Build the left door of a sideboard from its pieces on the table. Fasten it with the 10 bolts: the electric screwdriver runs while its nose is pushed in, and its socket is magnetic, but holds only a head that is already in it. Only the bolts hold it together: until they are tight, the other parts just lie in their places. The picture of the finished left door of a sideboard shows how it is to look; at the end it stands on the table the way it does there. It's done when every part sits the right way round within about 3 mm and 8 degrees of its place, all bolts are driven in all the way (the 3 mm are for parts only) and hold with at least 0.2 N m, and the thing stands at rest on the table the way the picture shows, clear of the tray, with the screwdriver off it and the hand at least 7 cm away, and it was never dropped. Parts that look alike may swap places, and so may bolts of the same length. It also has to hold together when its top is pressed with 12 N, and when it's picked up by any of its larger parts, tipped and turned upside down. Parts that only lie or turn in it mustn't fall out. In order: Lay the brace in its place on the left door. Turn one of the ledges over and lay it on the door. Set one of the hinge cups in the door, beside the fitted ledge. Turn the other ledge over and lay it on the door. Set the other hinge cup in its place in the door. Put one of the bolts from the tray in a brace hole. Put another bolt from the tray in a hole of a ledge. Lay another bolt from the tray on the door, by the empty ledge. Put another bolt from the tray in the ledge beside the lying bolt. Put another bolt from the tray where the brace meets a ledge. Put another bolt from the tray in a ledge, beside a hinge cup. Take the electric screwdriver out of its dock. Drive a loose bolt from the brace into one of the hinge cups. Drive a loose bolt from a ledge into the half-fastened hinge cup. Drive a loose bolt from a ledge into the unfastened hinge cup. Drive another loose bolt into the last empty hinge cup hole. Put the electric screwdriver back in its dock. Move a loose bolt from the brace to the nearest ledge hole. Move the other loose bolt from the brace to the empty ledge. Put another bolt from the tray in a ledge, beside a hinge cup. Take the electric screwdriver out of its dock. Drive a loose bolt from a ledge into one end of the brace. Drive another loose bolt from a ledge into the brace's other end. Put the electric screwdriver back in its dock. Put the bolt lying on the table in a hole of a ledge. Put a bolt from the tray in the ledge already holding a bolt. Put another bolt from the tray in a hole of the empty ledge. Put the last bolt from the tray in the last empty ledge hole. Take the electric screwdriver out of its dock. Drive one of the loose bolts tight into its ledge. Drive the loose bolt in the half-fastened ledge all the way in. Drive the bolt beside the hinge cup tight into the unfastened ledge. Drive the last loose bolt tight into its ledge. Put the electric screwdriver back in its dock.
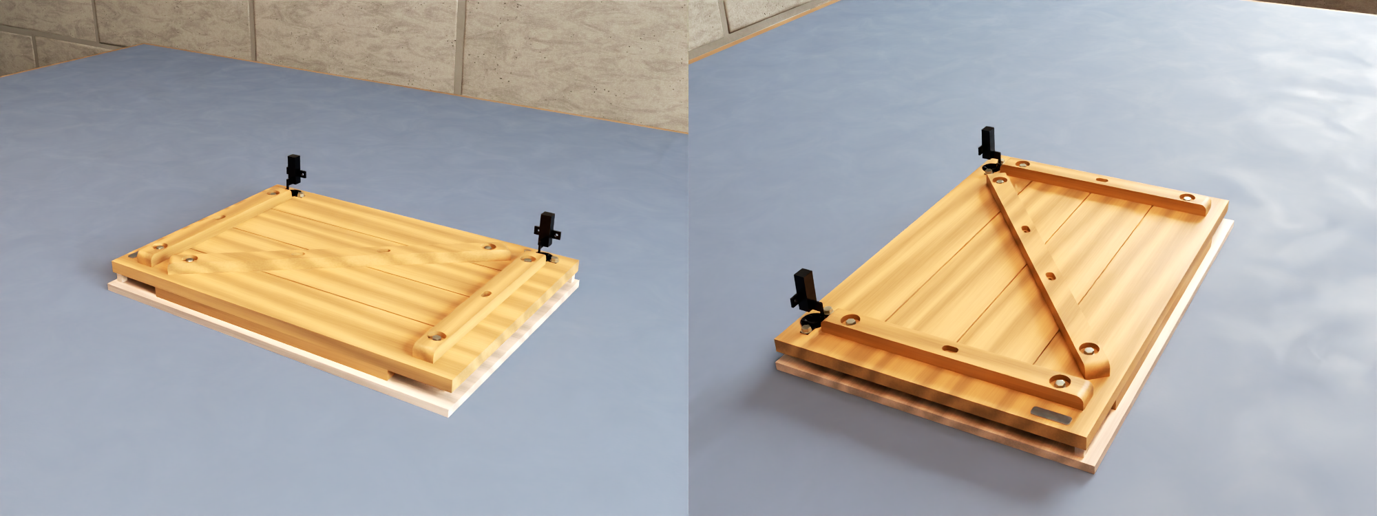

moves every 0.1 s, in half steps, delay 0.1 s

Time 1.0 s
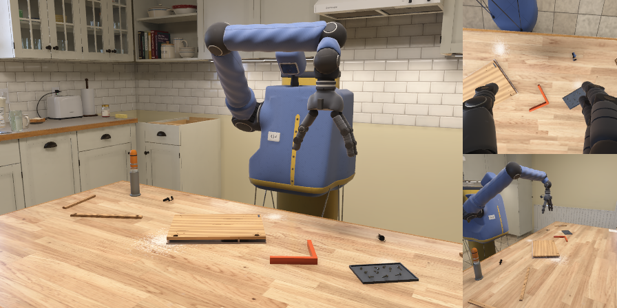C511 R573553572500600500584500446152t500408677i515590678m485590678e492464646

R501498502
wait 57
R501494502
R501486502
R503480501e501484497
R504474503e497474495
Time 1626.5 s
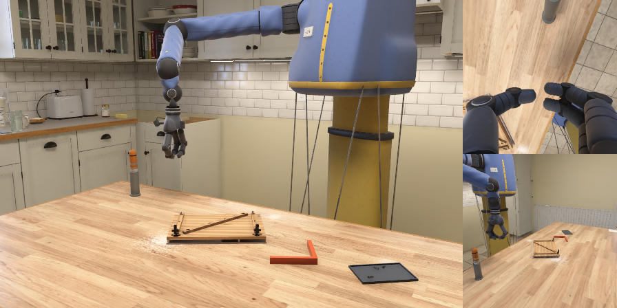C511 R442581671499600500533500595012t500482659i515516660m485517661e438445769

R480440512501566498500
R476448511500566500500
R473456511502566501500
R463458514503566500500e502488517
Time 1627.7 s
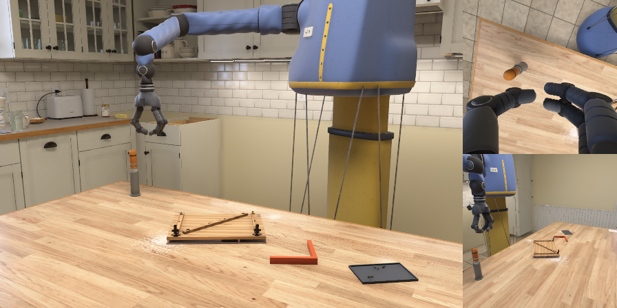C511 R413558684501600501593499463012t500482659i515516660m485517661e439436782

R438514529502562501500e502518501
R440516526502558501500
R448516520500554503500
R465514515500542503500
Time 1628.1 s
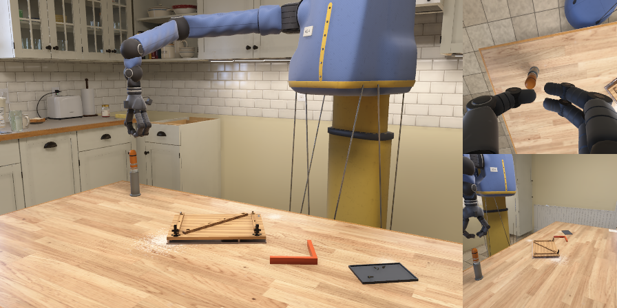C511 R399562690501600500565499424012t500482659i515516660m485517661e439440783

R481508508499526502500
R493500502499512502500
hold
R503496500502500501500
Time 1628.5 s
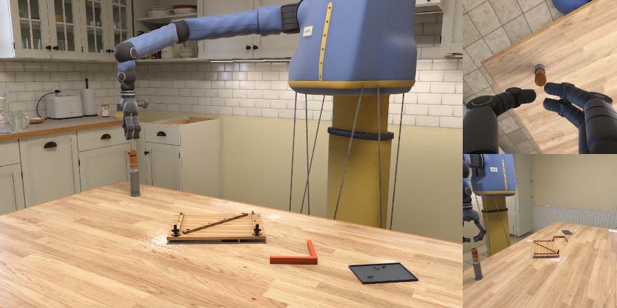C511 R393564692501600500546499411012t500482659i515516660m485517661e440443783

hold
hold
hold
hold
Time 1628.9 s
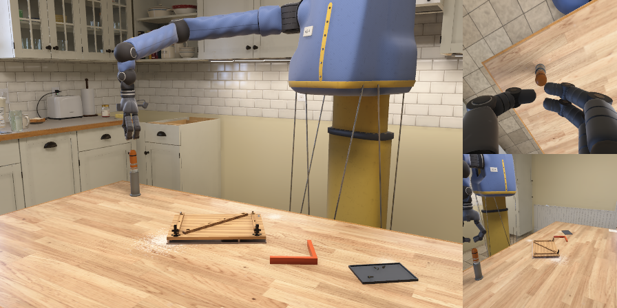C511 R393564692501600500546500411012t500482659i515516660m485517661e440443783

hold
Rt500495505i500505505m500504504
Rt500479516i500523516m500523515
Rt500452521i500550521m500550520
Rt500440513i500559513m500559513
Rt500448502i500550502m500550502
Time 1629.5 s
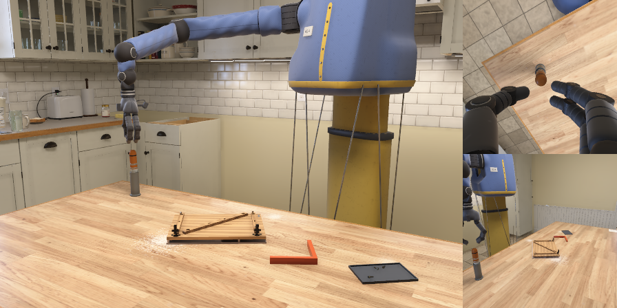C511 R393564692501600500546500411056t500461675i515539676m485539676e440443783

hold
Rt500487497i500513497m500513497
Rm500505499
Rt500498499
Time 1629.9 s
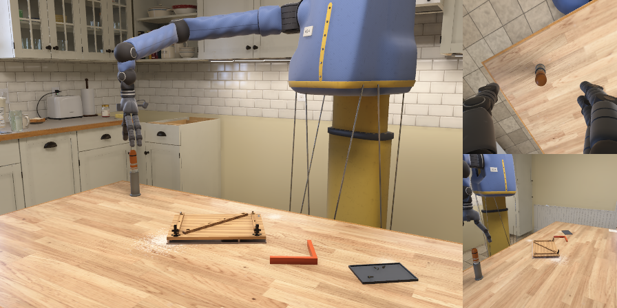C511 R393564692501600500546500411152t500410677i515587679m485587679e440443783

hold
Ri500501500
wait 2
Rt500501501
hold
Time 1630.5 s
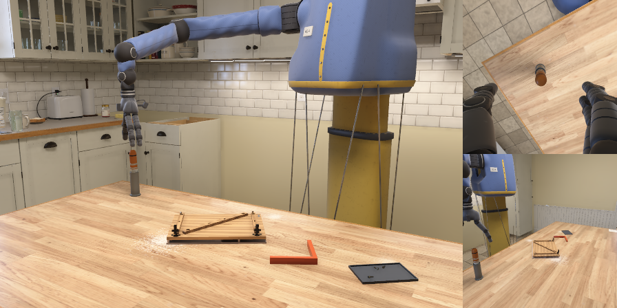C511 R393564692501600500546500411152t500407676i515591678m485591678e440443783

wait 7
Rt500502500i500497500m500497500
R504508498501500498500t500511500i500489500m500489500
R504522498503500497500t500511500i500488500m500488500
R504536498503500497500t500510499i500489499m500489499e497518472
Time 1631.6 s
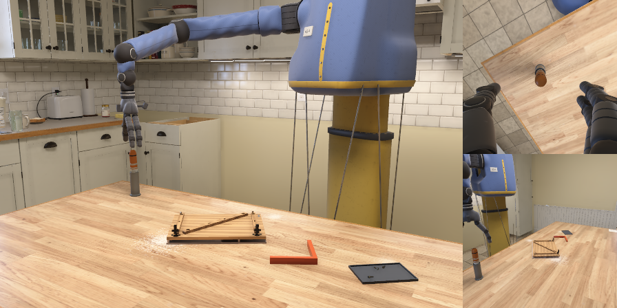C511 R393566692502600501546500411145t500415678i515583679m485583679e439443782

R506542499504500495500t500507499i500489499m500489499
R507544501t500506500i500489500m500489500
R507546501t500506500i500488500m500488500
R506542502t500507500i500487500m500487500
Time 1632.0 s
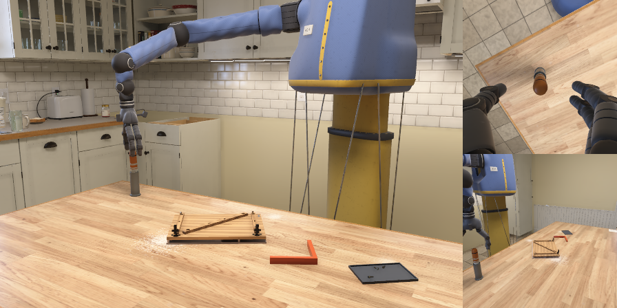C511 R394577692505600503546501411122t500425677i515569678m485569678e439447777

R506540502t500507499i500488500m500488500
R506536502t500508499i500488500m500488500
R504528498t500508500i500488500m500488500
R503516497t500509500i500489500m500489500
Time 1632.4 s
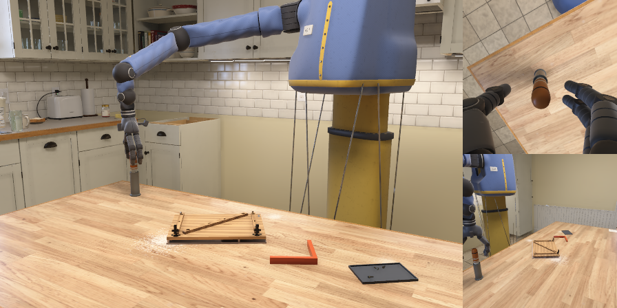C511 R394586693505600503546501411098t500434676i515554678m485554678e440453775

Rt500510500i500495500m500495500
Rt500510500i500497500m500497500
Rt500510500
Rt500501500i500497500m500497500
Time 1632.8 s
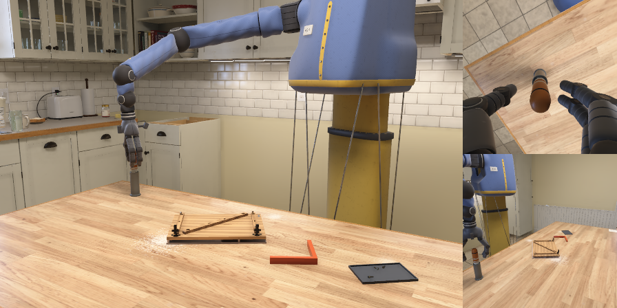C511 R394587693504600503546501411079t500446676i515547678m485547678e440454775

Rt500507499i500491499m500491499
Rt500517498i500485498m500485498
Rt500519498i500483498m500483498
Rt500524495i500479496m500479496
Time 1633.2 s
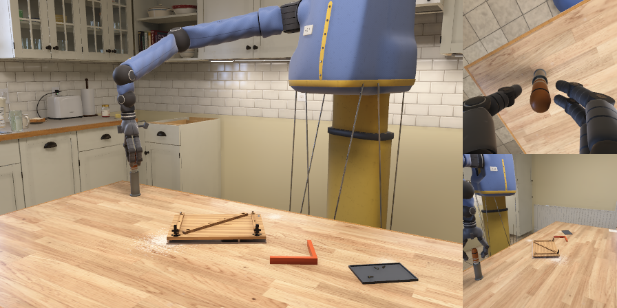C511 R394587693504600503546501411055t500458675i515536677m485536677e440454775

Rt500522495i500479496m500479496
Rt500519495i500481496m500481496
Rt500514496i500484497m500485497
Rt500515496i500482496m500488498
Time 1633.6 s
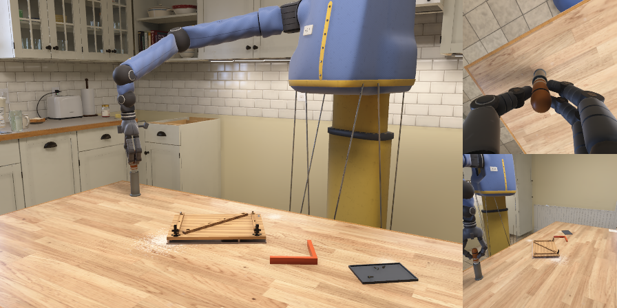C511 R394587692504600503546501411020t500476673i515521675m485516674e440454775

Rt500516495i500482495
Rt500518494i500482494m500489497
Rt500519493i500481493m500488496
Ri500480494
Rt500519493m500487496
Ri500480493
hold
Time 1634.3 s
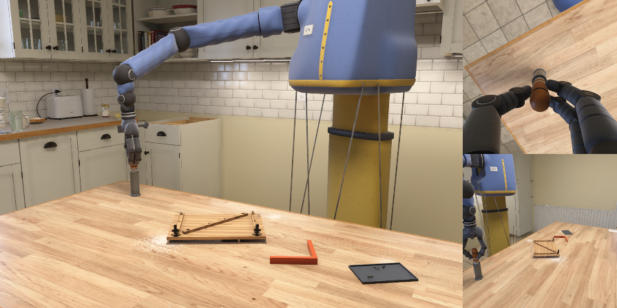C511 R394587692504600503546500411019t500475674i515519677m485514676e440454775

hold
Rt500520492m500488495
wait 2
R503498503
R503484503
R503466500
R503444497
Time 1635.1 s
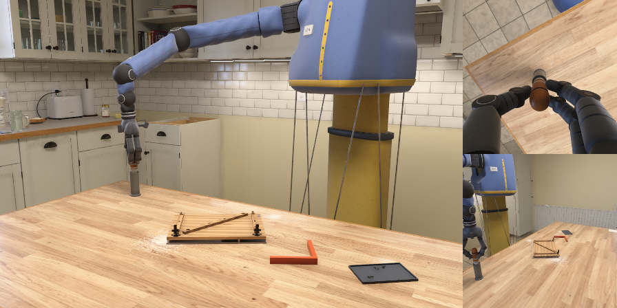C511 R394586693504600503546500411019t500475674i515519677m485514676e440454775

R501428496
R501422496e494458498
R502428491
R512432479500502500500i500480492e494466488
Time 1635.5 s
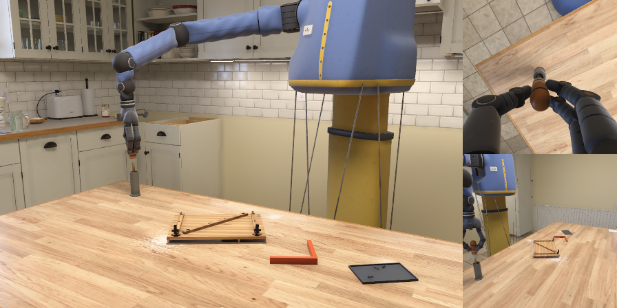C511 R394573692504600503546500411019t500475674i515519677m485514676e439446778

R523442472498508499500
R534464476490528497500
R544486484480550496500t500519493
R548502482475556493500i500478491
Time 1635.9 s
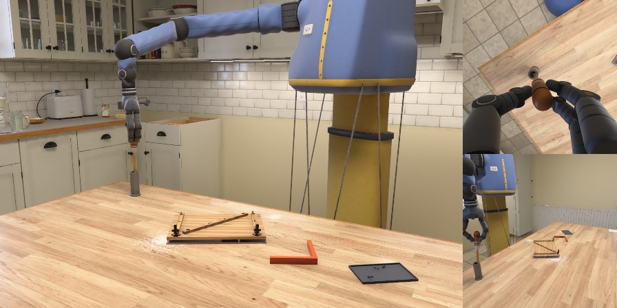C511 R398562687504600499537497407018t500476673i515520678m485515676e439441781

R551508469475556490500i500479491
R554514459474556487500e518540551
R556516456476554486500
R560518458475552483500
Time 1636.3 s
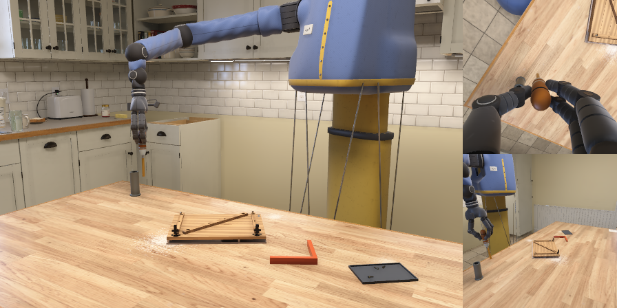C511 R408564680506598479495480402019t500475674i515519677m485514676e443449794

R561518459474552481500
R559520462474552479500
R558522460476550476500
R558522460476548473500e524548534
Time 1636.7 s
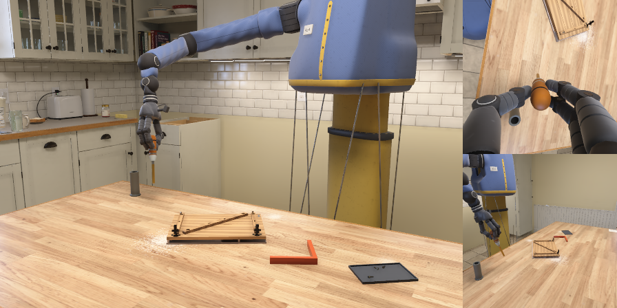C511 R421568671507591460454467417018t500475674i515519677m485514676e448459804

R561524459474546471500
R561524457475546470500
R559526455475546467500m500489496
R558532454475544464500
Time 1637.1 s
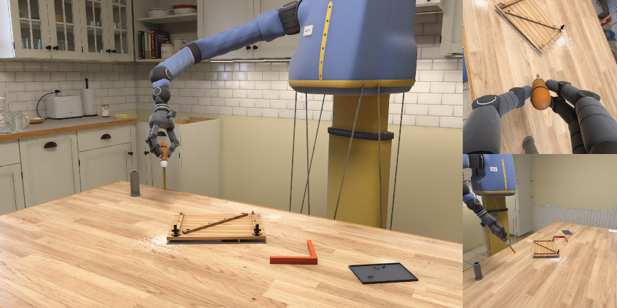C511 R434574661508582443422470445018t500475674i515519677m485513676e453470810

R557534458476540463500e531560515
R550532466478538464500
R540528473480532468500i500479491
R532522480484524475500
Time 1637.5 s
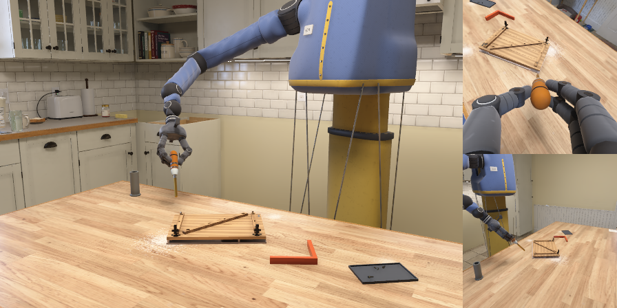C511 R445581651509569429404488477018t500475674i515519677m485513676e459483813

R524514483490514484500
R522510482495506493500
R519512479m500490496
R514514483
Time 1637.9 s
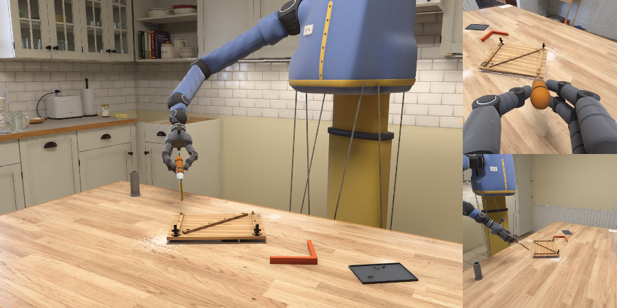C511 R451585647509563423401500489018t500475674i515519677m485513676e463490813

R508516491e500510490
R505510497497500500500
hold
hold
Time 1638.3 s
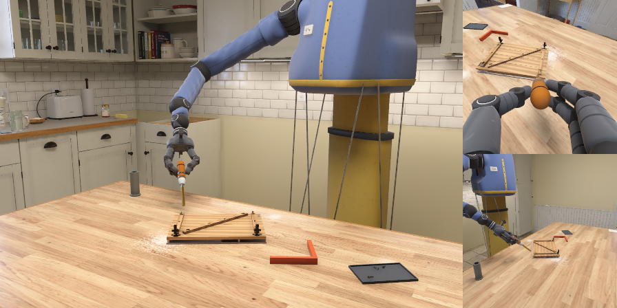C511 R452589644509562422401500489018t500475674i515519677m485513676e463493811

R501494498
hold
hold
hold
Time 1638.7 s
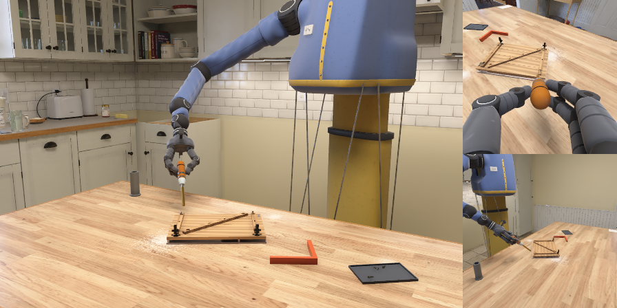C511 R452589644509562422401500489018t500475674i515519677m485513676e463493811

hold
hold
Ri500478490
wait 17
Rt500519493
hold
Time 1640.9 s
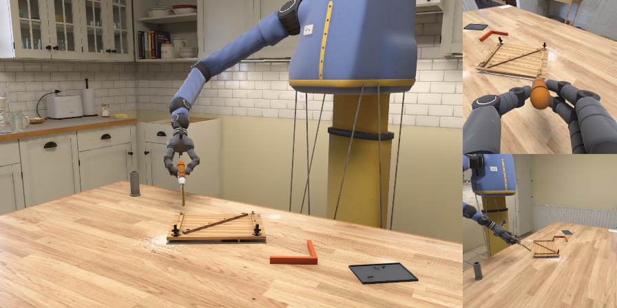C511 R452589644509562422401500489018t500475674i515519677m485513676e463493811

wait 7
Ri500478490
Rm500491497
hold
R503498497500502500500
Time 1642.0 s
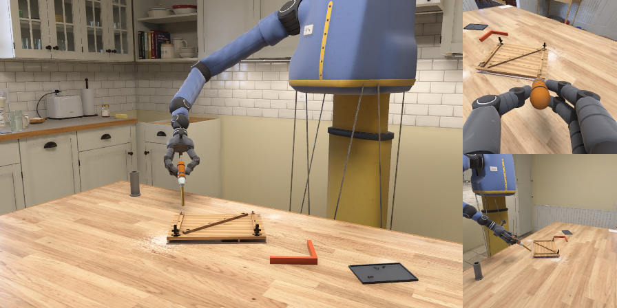C511 R452589644509562422401500489018t500475675i515519677m485513676e463493811

R503500490498504499500
R503504484498506496500
R501508480497510495500
R502510478494510495500
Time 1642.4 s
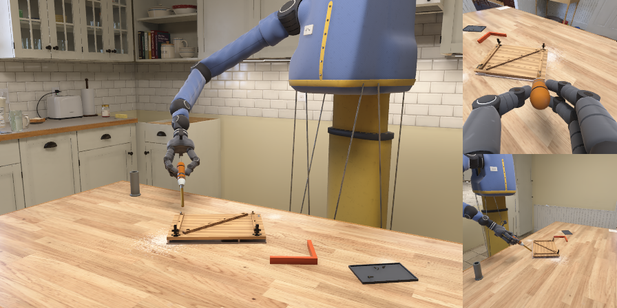C511 R452589642508561421400501491018t500475675i515519677m485513676e463494809

R505510481495508496500
R504504485497506497500
hold
hold
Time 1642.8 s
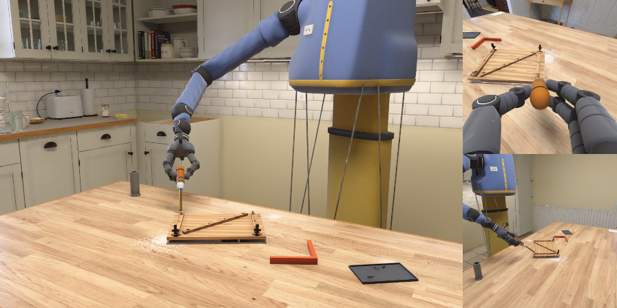C511 R452592638505559419400505498018t500475675i515519677m485513676e465499807

hold
Ri500477489
hold
hold
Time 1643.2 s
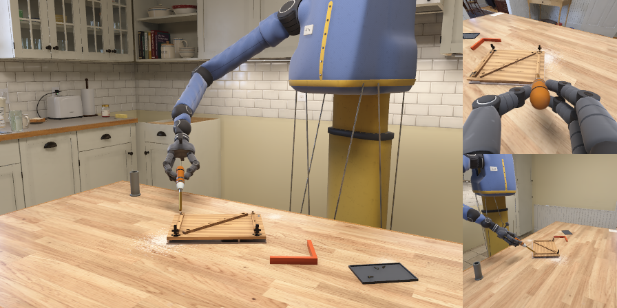C511 R452592638505559419400505498018t500475675i515519677m485513676e465499807

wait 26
Rm500492497
hold
hold
R503498500
R507498501
R509498502
hold
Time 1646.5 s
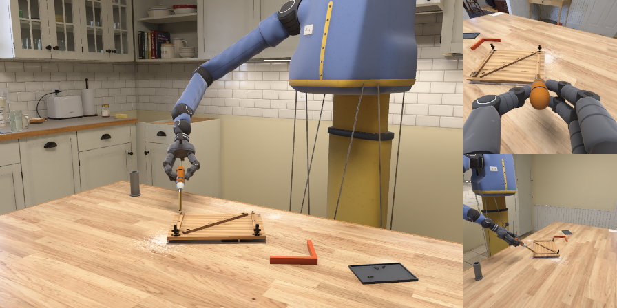C511 R453592638505559419400505498018t500475675i515518677m485513676e465499807

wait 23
Ri500477489
hold
hold
hold
hold
hold
hold
hold
hold
hold
hold
hold
hold
R504500498
R504502495
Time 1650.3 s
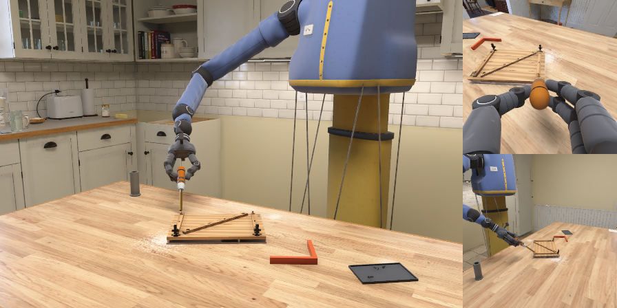C511 R453592638505559419400505498018t500475675i515518677m485513676e465499807

R504502495
R502500494
R502498494e493498492
R502498494
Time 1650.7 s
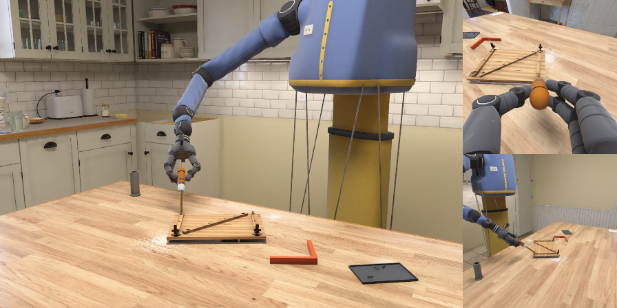C511 R453594637505559419400505498018t500475675i515518677m485513676e466500806

R504498495
R504498498
R504500498
hold
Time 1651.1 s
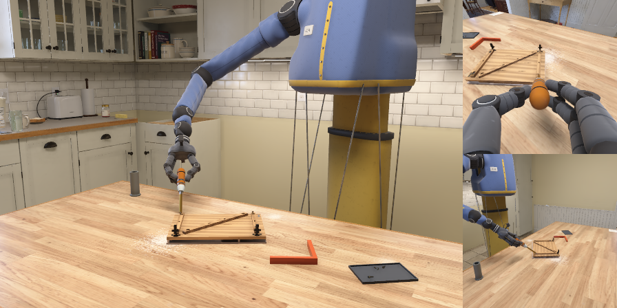C511 R453594636504559419400505498018t500475675i515518677m485513676e465500806

R503496500
hold
hold
hold
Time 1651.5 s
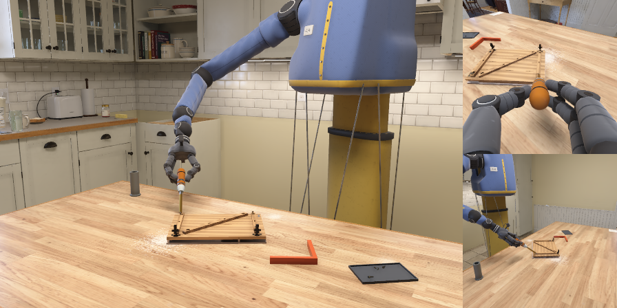C511 R453594637505559419400505498018t500475675i515518677m485513676e465500806

hold
hold
Rm500493498
hold
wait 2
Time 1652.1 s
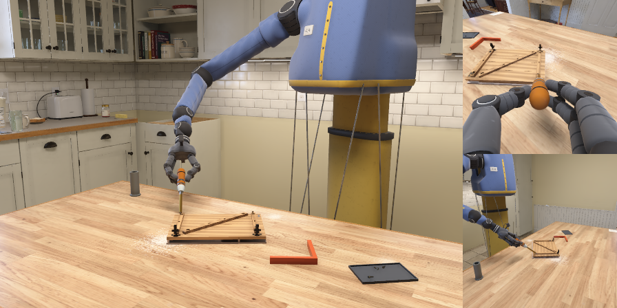C511 R453594637505559419400505498018t500475675i515518677m485513676e465500806

hold
hold
hold
hold
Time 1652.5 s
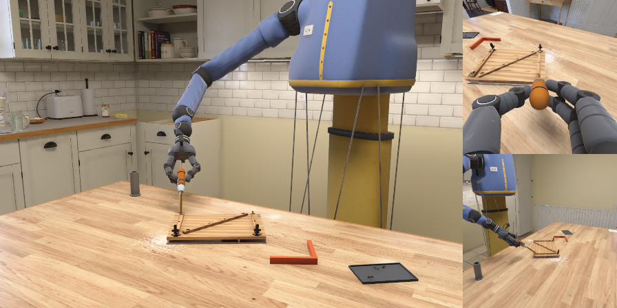C511 R453594637504559419400505498018t500475675i515518677m485513676e465500806

hold
hold
hold
hold
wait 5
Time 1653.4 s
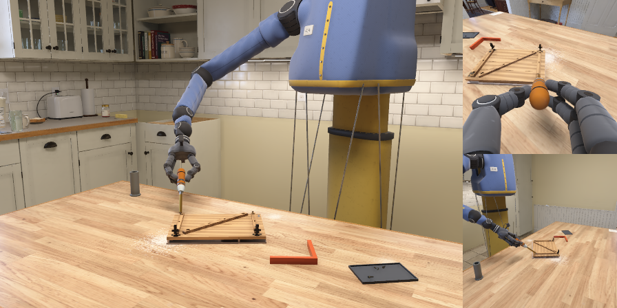C511 R453594637504559419400505498018t500475675i515518677m485513676e465500806

hold
hold
hold
hold
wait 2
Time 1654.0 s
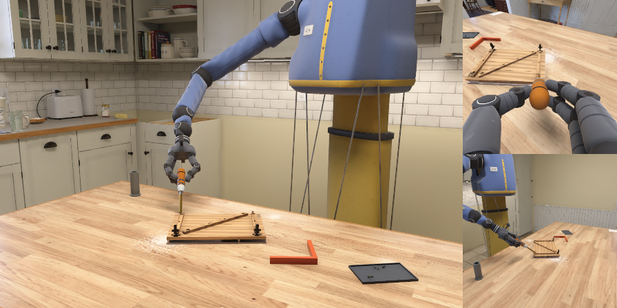C511 R453594636504559419400505498018t500475675i515518677m485513676e465500806

hold
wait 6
R503494500500502497500
R503492503501506493500
R503494503501512486500
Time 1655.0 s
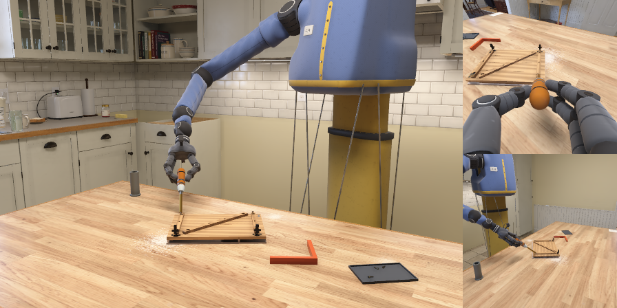C511 R453594637504559419400506499018t500475675i515518677m485513676e465500806

R503496500501514483500
R503498497500510487500
hold
R503500497
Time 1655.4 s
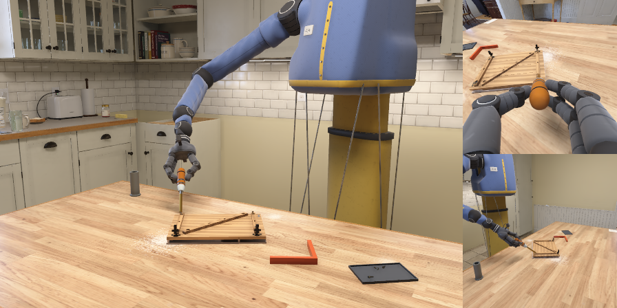C511 R453594637504559419402517507018t500475675i515518677m485513676e466501806

R503500497500502500500
hold
R503496500
hold
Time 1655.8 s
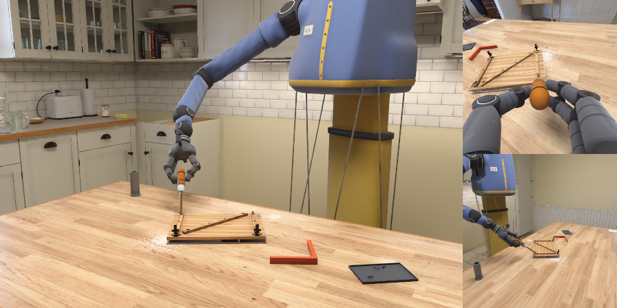C511 R453594636504559419402517508018t500475675i515518677m485513676e466502806

hold
hold
hold
hold
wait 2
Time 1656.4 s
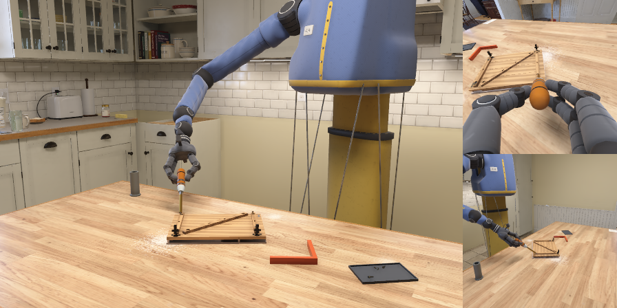C511 R453594636504559419402517508018t500475675i515518677m485513676e466502806

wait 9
Ri500476488
hold
hold
hold
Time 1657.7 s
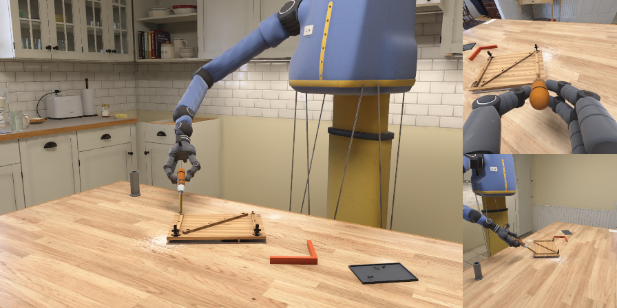C511 R453594636504559419402517508018t500475675i515518677m485513676e466502806

hold
hold
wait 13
R503494500499498502500
R503494503499496504500
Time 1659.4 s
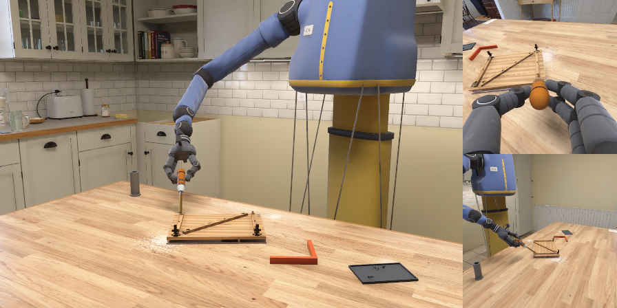C511 R453594636504559419402517508018t500475675i515518677m485513676e466502806

R500494503498492512500
R500496500498486519500
R500496500498480524500
R501496498498480524500
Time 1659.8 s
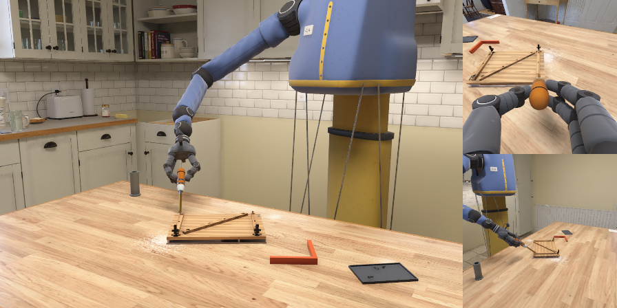C511 R453594637504559419400506499018t500475675i515518677m485513676e466501806

R503496500498484519500
R504498498499488514500
hold
R503498497
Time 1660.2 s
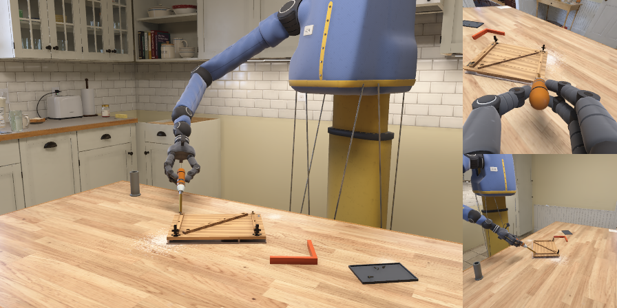C511 R453594637505559419401493488018t500475675i515518677m485513676e464499805

R503498497
R505498497i500477489
R503496500
hold
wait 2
